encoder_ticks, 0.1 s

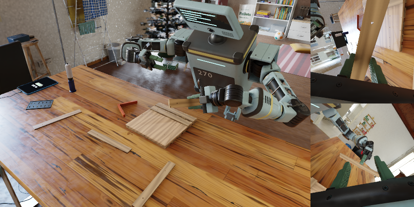R joints 108 73 -72 121 -7 43 -140, 426 -152 355, 1 100 0, 50 -1 87, 56. L joints 98 44 -55 103 -64 63 25, 519 78 257, 0 -88 -48, 40 44 -80, 35. Torso joints 363. Base. Camera 1348 495 818, -68 -51 -53, -60 80 1
3277,2882,1228,3422,1966,2538,456,56,3161,2550,1422,3215,1317,2760,2333,35,363,0,0,2048

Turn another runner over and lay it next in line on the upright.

3277,2882,1228,3423,1966,2537,456,56,3157,2539,1418,3245,1322,2703,2446,0,363,0,0,2048
